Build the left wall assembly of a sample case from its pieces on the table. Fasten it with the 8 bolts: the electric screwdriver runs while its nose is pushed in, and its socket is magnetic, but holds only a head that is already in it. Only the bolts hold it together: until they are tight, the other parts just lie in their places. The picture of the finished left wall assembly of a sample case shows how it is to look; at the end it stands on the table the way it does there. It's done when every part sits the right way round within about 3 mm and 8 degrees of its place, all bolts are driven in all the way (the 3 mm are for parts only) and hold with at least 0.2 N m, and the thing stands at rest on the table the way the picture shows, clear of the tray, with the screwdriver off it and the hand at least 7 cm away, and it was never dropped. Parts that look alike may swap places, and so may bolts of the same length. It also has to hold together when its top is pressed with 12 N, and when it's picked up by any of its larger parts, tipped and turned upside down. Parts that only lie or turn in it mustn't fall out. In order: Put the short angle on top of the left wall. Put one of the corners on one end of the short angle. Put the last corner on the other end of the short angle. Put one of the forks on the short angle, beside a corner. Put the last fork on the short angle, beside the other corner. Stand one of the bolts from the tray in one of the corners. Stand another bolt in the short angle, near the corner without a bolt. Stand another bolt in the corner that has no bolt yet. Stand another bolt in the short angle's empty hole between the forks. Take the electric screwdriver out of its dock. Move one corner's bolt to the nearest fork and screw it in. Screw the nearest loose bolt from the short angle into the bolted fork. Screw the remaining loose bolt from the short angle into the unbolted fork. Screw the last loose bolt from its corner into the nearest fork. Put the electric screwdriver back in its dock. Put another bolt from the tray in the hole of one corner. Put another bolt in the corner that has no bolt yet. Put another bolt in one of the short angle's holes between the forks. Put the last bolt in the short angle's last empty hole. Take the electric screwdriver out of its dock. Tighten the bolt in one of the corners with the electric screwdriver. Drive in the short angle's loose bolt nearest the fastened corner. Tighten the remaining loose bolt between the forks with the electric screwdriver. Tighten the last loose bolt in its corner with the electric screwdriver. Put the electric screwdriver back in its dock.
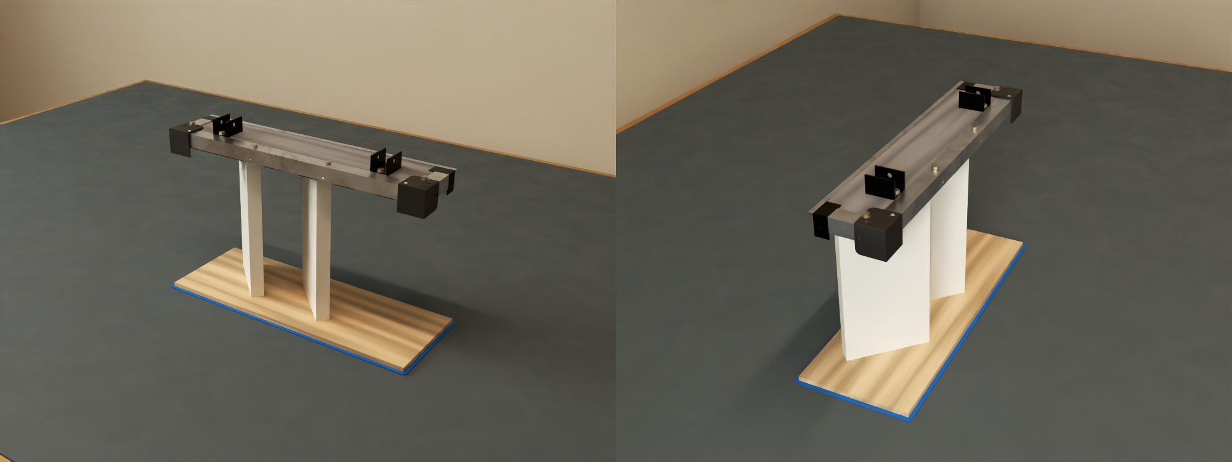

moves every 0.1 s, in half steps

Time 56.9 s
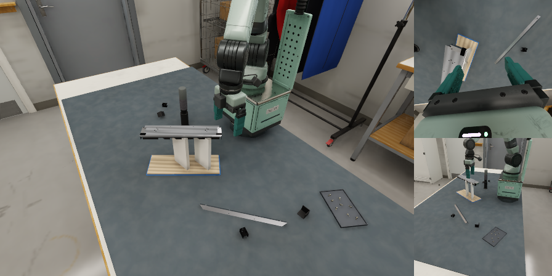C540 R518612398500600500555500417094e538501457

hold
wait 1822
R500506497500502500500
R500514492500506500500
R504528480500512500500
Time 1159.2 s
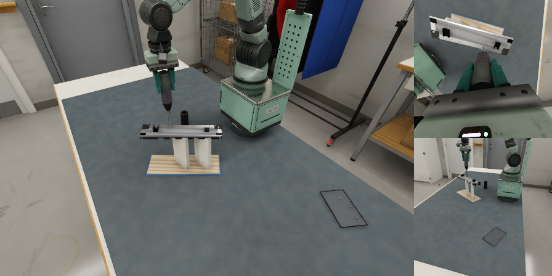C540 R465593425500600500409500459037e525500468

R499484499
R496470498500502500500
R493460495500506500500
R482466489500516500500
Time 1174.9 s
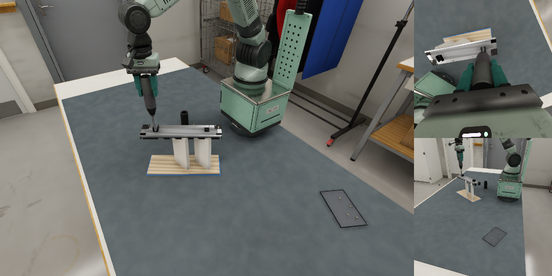C540 R452594417501600499400501499037e517507458

hold
hold
hold
hold
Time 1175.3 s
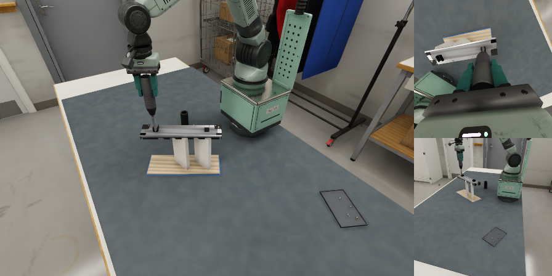C540 R452594417501600499400501499037e517507458

hold
hold
hold
hold
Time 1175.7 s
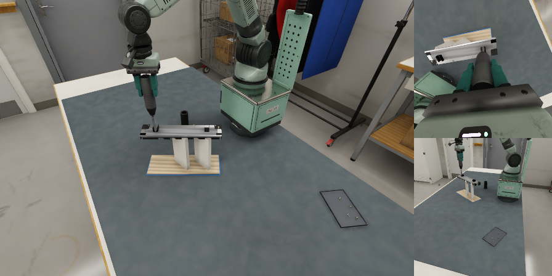C540 R452594417501600499400501499037e517507458

hold
hold
hold
hold
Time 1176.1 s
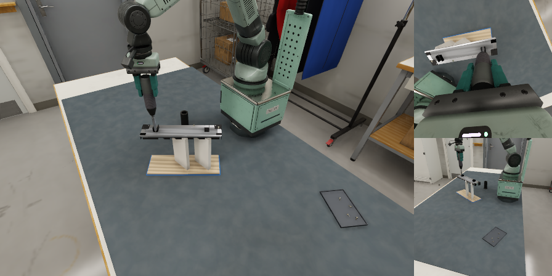C540 R452594417501600499400501499037e517507458

hold
hold
hold
hold
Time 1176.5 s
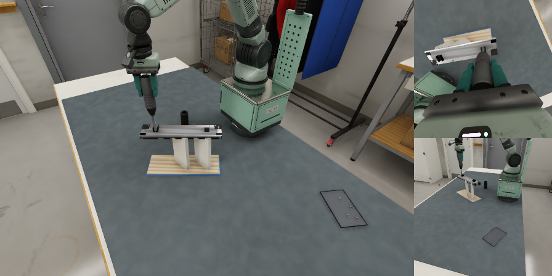C540 R452594417501600499400501499037e517507458

hold
hold
hold
hold
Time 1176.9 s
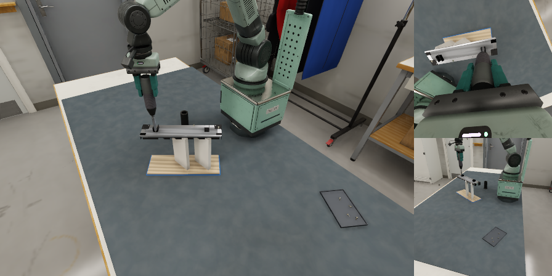C540 R452594417501600499400501499037e517507458

hold
hold
hold
hold
hold
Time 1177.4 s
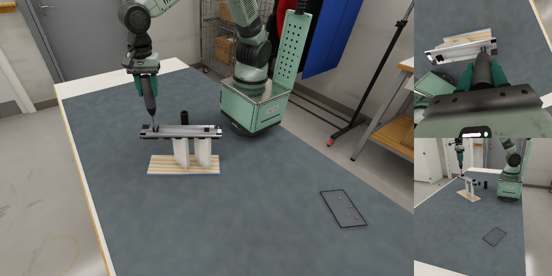C540 R452594417501600499400501499037e517507458

hold
hold
hold
hold
hold
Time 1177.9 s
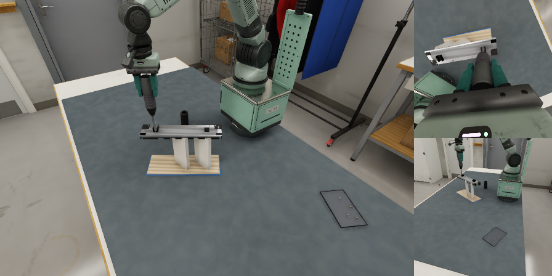C540 R452594417501600499400501499037e517507458

hold
hold
hold
hold
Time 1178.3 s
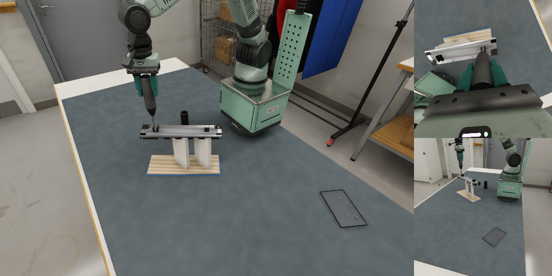C540 R452594417501600499400501499037e517507458

hold
hold
hold
hold
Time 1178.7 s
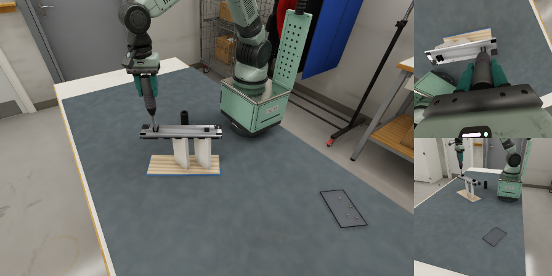C540 R452594417501600499400501499037e517507458

hold
hold
R500504500
R500506500501500501500
R499506501
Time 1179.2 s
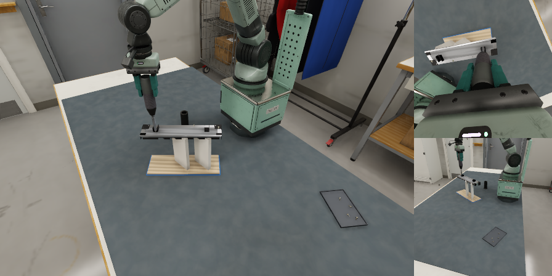C540 R452594417500600500400500499037e517507458

R500506503
hold
R501506504
hold
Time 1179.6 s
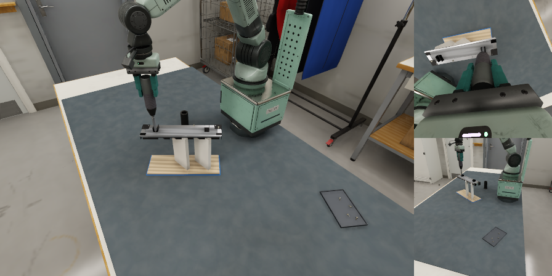C540 R452594417500600499400500499037e517507458

R501506501
hold
R501506499
R501506499
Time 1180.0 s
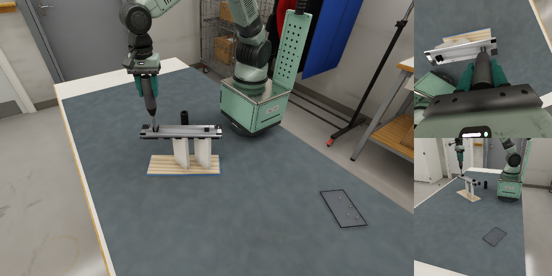C540 R452594417500600500400500499037e517507458

hold
R500506500
R499506499
hold
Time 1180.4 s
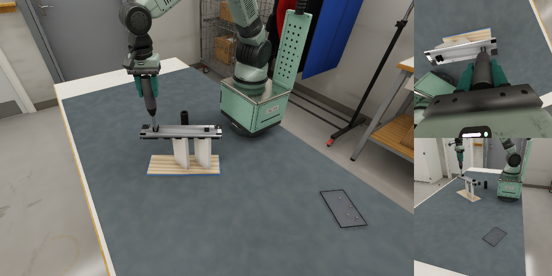C540 R452594417500600500400500499037e517507458

hold
R499504501
R500504503
hold
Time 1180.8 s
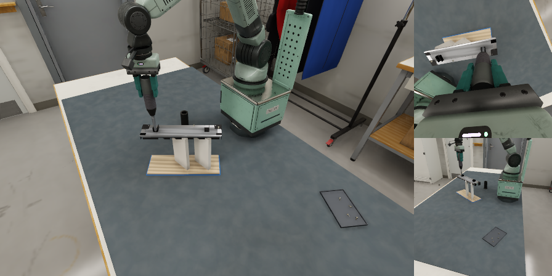C540 R452594417500600500400500499037e517507458

hold
R501506501
R503508500
hold
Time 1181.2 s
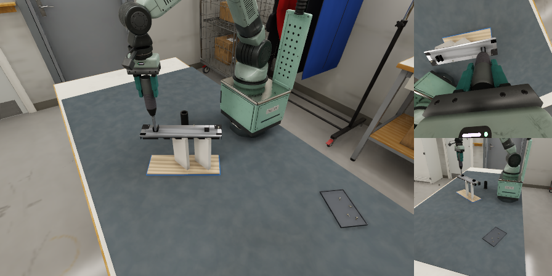C540 R452594417500600499400500499037e517507458

R500508500
hold
hold
R500508503
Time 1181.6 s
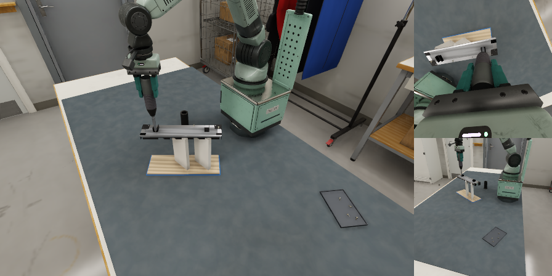C540 R452594417500600500400500499037e517507458

hold
R500508500
R500510500
hold
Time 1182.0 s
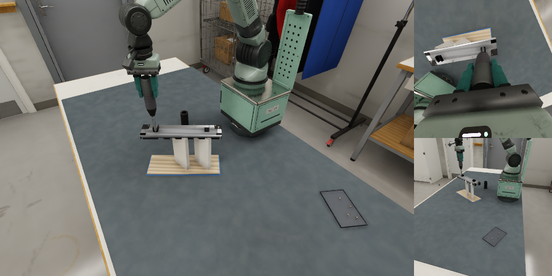C540 R452595417500600500400500499037e517507458

R500510503
hold
hold
hold
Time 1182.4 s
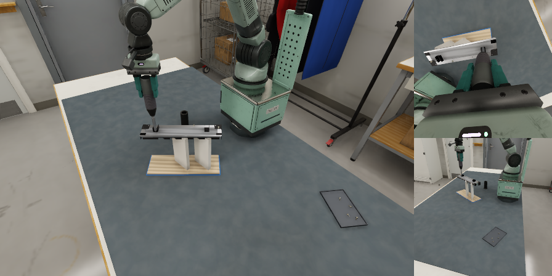C540 R452595417500600499400500499037e517507458

hold
R501510501
hold
hold
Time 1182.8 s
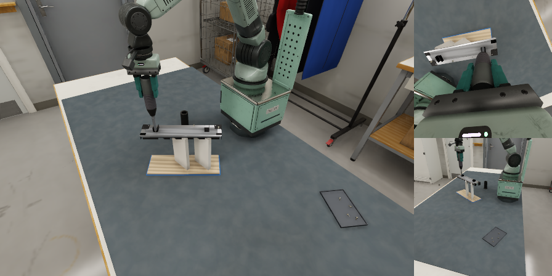C540 R452595417500600499400500499037e517507458

hold
hold
hold
hold
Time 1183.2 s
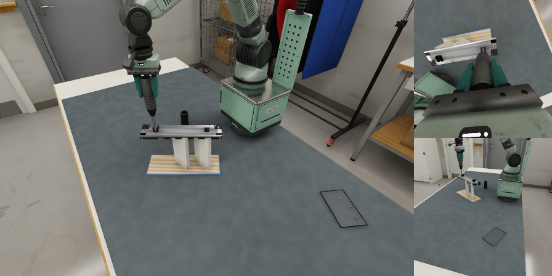C540 R452595417500600499400500499037e517507458

hold
hold
hold
hold
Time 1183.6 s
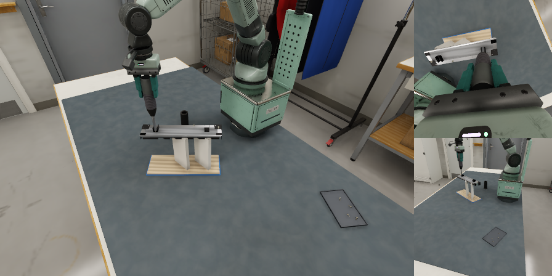C540 R452595417500600499400500499037e517507458

hold
hold
hold
hold
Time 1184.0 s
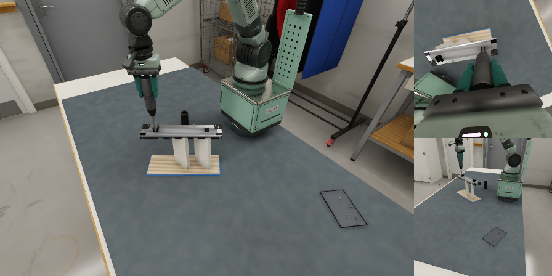C540 R452595417500600499400500499037e517507458

hold
R500510500
hold
hold
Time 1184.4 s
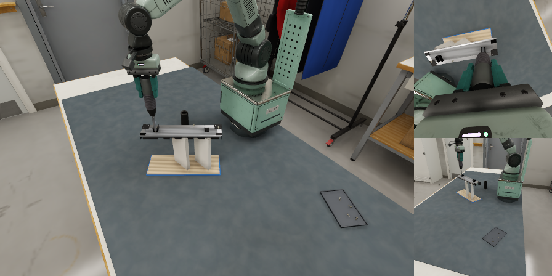C540 R452595417500600499400500499037e517507458

hold
hold
hold
hold
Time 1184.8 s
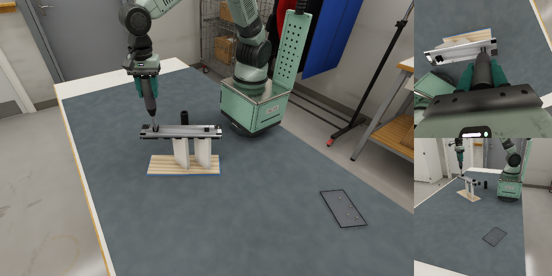C540 R452595417500600500400500499037e517507458

hold
hold
hold
hold
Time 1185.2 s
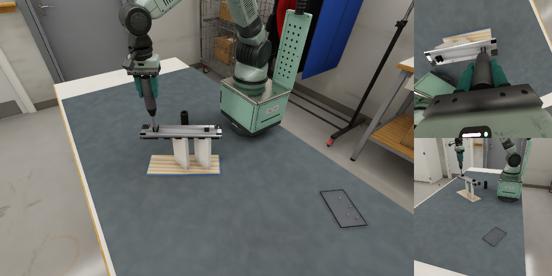C540 R452595417500600500400500499037e517507458

hold
hold
hold
hold
